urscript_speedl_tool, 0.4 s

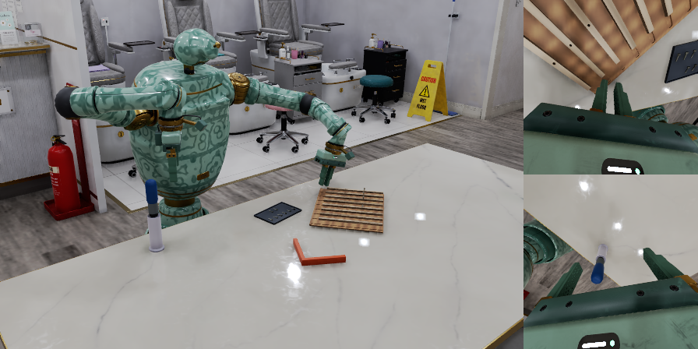R -249 534 1357, 0 100 0, 12 0 -99, 110. L 232 763 1800, -25 96 -13, -88 -28 -39, 13. Base. Camera 816, 0 38 93, 100 0 0

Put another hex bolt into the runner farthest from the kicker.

speedl(in_tool([0.000, 0.000, 0.000, 0.00, 0.00, 0.00]), a=5) # right
rq_move(0) # right
speedl(in_tool([-0.027, 0.079, 0.016, -0.15, -0.35, 1.46]), a=5) # left
rq_move(225) # left
set_base([0.000, 0.000, 0.000])
